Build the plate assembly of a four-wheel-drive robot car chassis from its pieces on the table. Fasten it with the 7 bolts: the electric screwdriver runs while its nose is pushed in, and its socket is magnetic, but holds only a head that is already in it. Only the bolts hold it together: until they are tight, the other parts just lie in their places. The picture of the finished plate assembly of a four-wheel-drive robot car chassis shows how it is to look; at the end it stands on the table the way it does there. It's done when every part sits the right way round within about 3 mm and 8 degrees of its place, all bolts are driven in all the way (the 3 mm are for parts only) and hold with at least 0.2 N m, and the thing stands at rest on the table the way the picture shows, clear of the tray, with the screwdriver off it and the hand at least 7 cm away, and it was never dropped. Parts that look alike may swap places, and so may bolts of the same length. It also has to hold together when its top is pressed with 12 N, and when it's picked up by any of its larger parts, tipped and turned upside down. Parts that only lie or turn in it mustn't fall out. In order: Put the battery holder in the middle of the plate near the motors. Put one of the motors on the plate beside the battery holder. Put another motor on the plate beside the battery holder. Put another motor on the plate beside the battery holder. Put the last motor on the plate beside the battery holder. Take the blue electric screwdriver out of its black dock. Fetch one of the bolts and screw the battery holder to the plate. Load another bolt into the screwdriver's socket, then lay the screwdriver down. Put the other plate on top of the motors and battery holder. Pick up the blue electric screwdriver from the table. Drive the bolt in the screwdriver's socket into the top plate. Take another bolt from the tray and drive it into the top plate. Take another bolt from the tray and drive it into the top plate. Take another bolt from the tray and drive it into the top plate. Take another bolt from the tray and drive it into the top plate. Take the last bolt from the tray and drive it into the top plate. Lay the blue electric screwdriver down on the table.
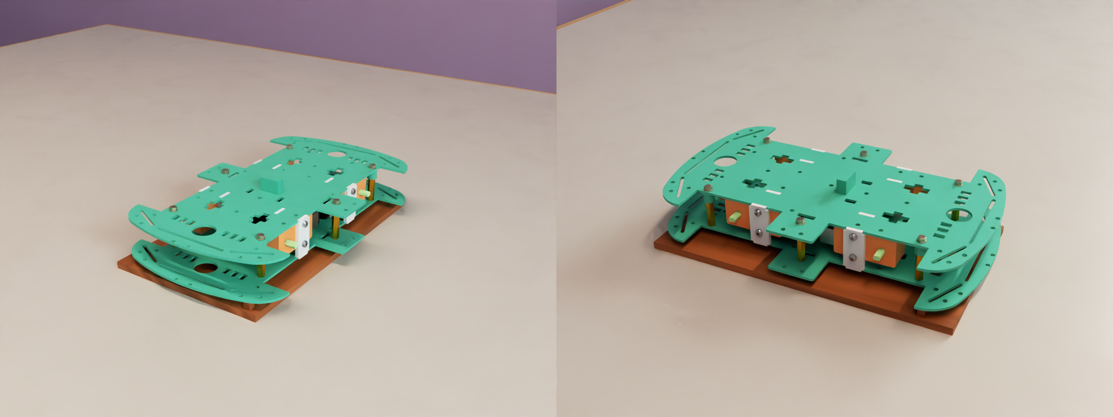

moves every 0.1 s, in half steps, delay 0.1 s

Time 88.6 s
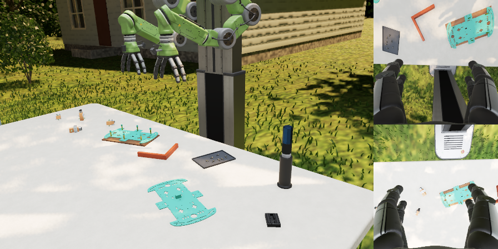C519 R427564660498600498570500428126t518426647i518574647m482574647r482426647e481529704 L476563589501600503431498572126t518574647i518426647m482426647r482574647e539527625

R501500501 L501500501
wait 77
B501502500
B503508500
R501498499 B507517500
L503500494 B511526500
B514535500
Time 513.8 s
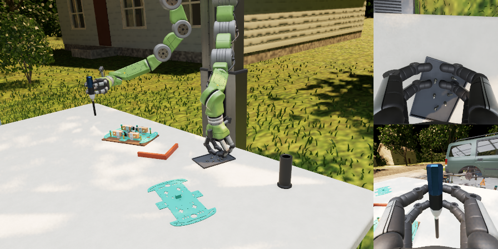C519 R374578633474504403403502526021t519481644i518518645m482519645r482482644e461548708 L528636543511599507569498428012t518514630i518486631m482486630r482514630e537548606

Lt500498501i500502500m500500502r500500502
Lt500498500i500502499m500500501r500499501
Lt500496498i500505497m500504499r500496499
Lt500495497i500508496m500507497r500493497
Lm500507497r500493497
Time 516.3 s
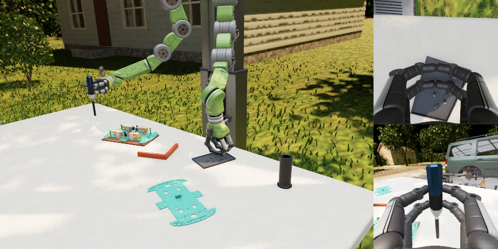C519 R374578633474504403403502526021t518481645i518518645m482519645r482482644e461548708 L528634543511599508569498427000t518507630i518495629m482493629r482507629e537548607

Rt501523489 L501482501t500498499i500503499r500497499
L501478501
L500478500
Rt500523489 L501480501m500503498
L501484501
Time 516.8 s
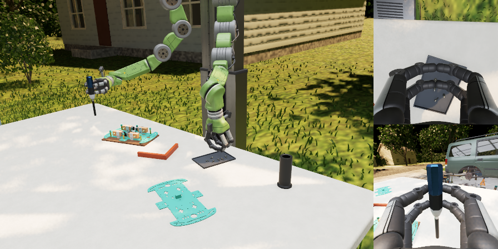C519 R374578633474504403403502526021t519481644i518518645m482519645r482482644e461548708 L528630543511599507569498427000t518507630i518494629m482493629r482507629e537547608

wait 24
Ri500465480
hold
hold
hold
hold
hold
hold
hold
hold
hold
hold
hold
hold
hold
hold
hold
hold
hold
hold
hold
hold
L501498501
L501490501
L499478501500502500500
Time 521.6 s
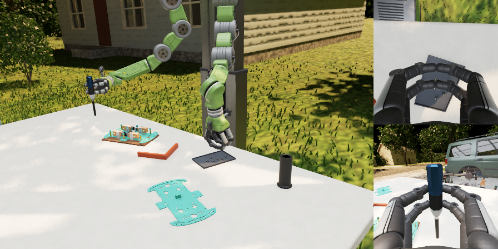C519 R374578633474504403403502526021t519481645i518518645m482519645r482482644e461548708 L528628543511599508569498428000t518507630i518494629m482493629r482507629e537547608

L485468511500508500500
L468468521500514500500
L446478536500522503500
L427488545500528503500
L417492551500532503500
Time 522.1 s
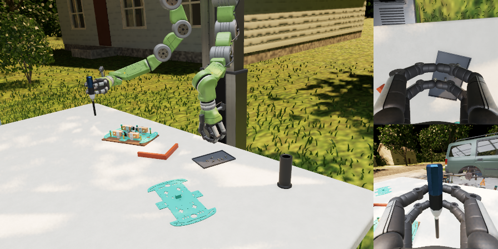C519 R374578633474504403403502526021t519481645i518518645m482519645r482482644e461548708 L519622547511599506560498420000t518507630i518494629m482493629r482507629e536546612

L414492554500534503500
L415494553501534504500
L417496554501534504500
L417494554501534504500
L418494556501534504500
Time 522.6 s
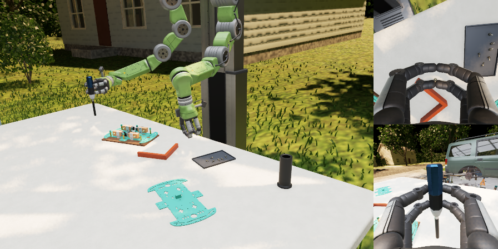C519 R374578633474504404403502526021t519481645i518518645m482519645r482482644e461548708 L497621560510599502533498406000t518507630i518494629m482493629r482507629e532546619

L418494556501536504500
L418494556500536503500
L417494557500534503500
L417494557500534503500
L415492555500534503500
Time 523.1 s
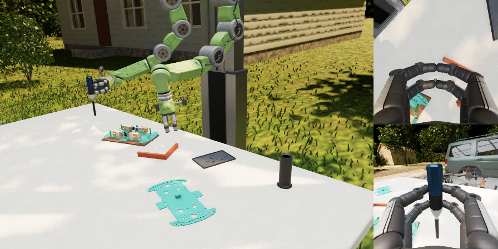C519 R374578633474504404403502526021t519481645i518518645m482519645r482482644e461548708 L475619574509600499503498400000t518507630i518494629m482493629r482507629e526546622

L417492554501534501500
L418492550501532501500
L424492547500530503500
L443494538500524503500
L463496525500516503500
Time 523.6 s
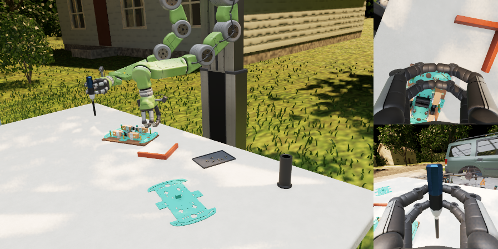C519 R374578633474504404403502526021t519481645i518518645m482519645r482482644e461548708 L453618586508600496474498403000t518507630i518494629m482493629r482506629e515544623

L484500512
L496498504500502500500
hold
L503498500
hold
hold
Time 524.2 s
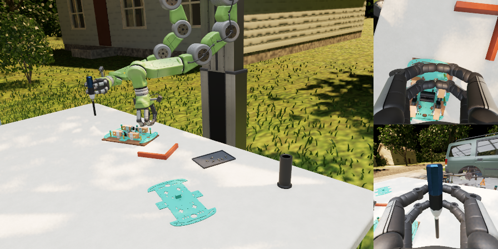C519 R374578633474504403403502526021t519481645i518518645m482519645r482482644e461548708 L450618588508600495469498405000t518507630i518494629m482493629r482506629e512543623

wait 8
Rm501464480
Rm501464480r501536479
Rm501464480r501536479
Rm501464480r501536479
Rm501464480r501536479 L503500500
Rm501464480r501536479 L501506499
Rt499523489m501464480r501536479 L503516497
Rm501464480r501536479 L504530499
Rm501464480r501536479 L504542499
